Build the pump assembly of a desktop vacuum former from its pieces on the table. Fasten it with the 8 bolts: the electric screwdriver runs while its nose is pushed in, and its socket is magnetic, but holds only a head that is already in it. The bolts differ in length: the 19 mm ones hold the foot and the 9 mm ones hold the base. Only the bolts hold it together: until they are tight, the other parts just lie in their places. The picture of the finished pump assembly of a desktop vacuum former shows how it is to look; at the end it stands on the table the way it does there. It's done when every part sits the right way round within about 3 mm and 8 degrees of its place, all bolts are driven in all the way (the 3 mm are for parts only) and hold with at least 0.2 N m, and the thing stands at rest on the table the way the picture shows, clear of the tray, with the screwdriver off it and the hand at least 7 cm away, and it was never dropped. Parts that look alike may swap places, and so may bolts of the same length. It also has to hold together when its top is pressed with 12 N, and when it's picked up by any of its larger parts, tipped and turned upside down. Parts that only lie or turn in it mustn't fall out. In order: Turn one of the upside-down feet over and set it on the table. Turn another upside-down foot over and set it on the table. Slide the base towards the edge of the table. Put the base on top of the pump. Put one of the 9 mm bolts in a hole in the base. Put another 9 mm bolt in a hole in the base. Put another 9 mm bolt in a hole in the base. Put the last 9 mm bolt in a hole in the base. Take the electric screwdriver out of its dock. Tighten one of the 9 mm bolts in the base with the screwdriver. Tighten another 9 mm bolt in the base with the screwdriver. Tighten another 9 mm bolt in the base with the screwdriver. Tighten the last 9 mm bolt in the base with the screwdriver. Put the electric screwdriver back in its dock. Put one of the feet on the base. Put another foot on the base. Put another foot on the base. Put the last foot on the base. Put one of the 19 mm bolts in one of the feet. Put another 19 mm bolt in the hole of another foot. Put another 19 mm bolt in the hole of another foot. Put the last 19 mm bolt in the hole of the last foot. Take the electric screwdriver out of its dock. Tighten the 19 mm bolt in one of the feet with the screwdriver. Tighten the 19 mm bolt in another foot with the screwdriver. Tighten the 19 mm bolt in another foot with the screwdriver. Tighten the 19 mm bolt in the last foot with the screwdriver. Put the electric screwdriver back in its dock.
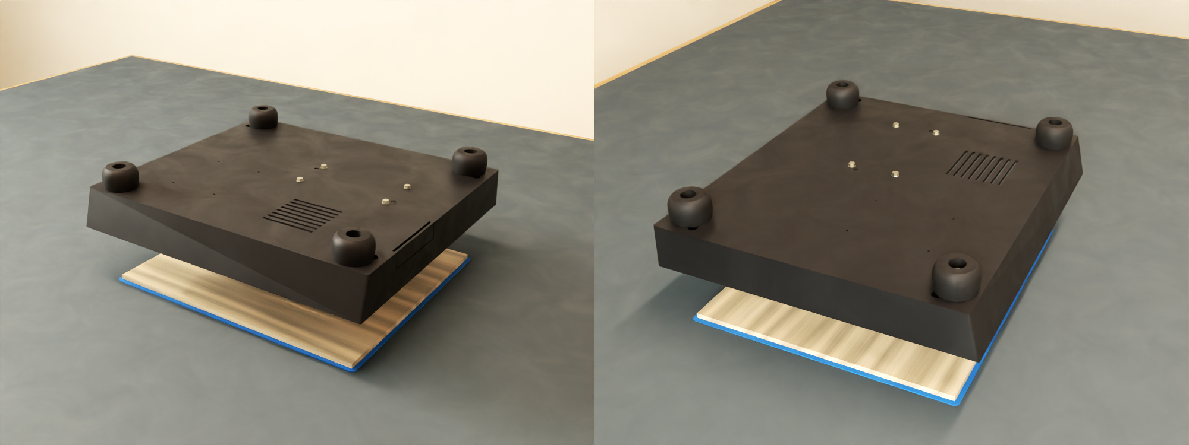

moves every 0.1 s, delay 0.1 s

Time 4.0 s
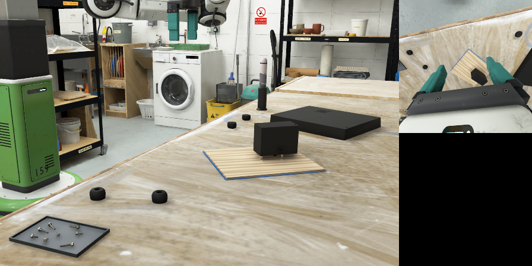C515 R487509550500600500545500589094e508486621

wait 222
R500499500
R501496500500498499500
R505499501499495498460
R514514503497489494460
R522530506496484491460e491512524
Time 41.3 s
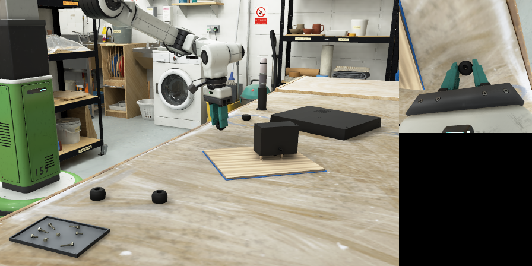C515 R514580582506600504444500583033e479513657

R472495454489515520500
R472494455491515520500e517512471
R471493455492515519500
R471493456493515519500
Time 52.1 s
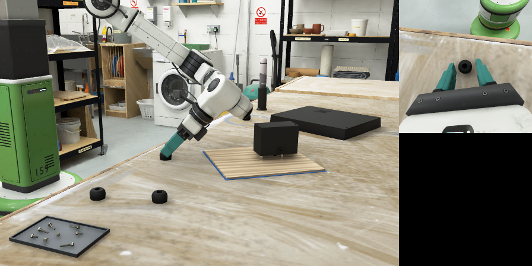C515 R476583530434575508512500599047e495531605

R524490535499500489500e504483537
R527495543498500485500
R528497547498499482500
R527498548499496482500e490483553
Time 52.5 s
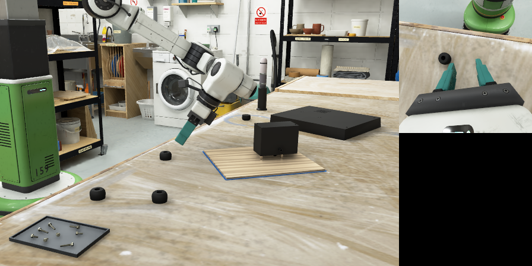C515 R487580547451587505511500599047e495525623

R527499548499490482500
R527499548500485483500
R526498548501481483500e474487552
R526498548502479484500
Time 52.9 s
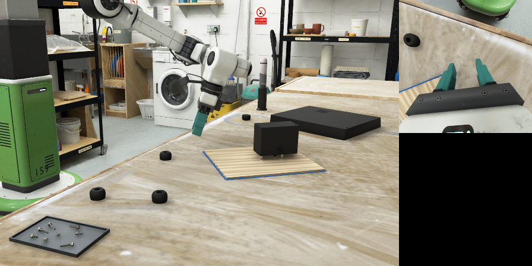C515 R498580567474597498491500600047e486519646

R526498548503477485500
R526498548504475487500
R527498547505473488500e474491529
R527499547506472489500
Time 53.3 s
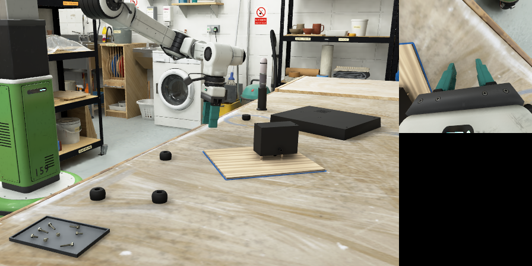C515 R509579587495600498456500590047e473515662

R527499547507471490500
R526498548507470491500
R524497549507469493500e487493512
R523497549508469494500
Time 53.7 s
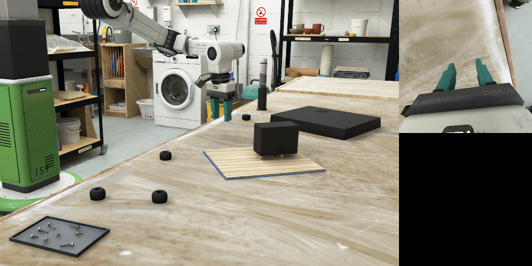C515 R520579608506599508422500563047e466513668

R524497549508468495500
R525498548508468496500
R525498547508467498500e506496498
R525497545507467499500
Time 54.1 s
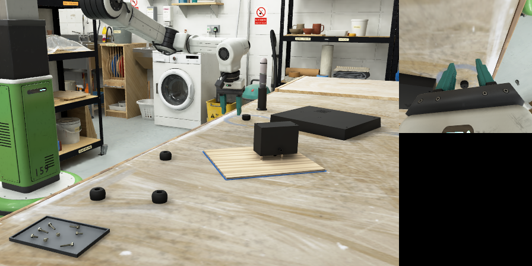C515 R530578628504597522402500520047e465512669

R526497544507467499500
R524499543507468500500e517495490
R522500540507470501500
R520501535507476501500
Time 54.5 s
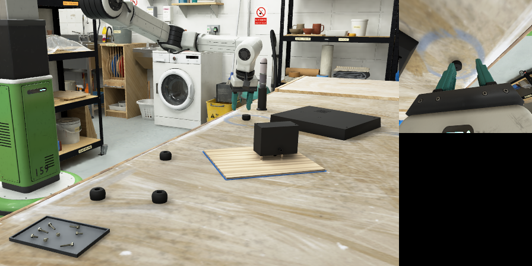C515 R539577645493595530402500478047e470511667

R513504523506486501500
R506505512504495501500
R502503504
R501501501501500500500
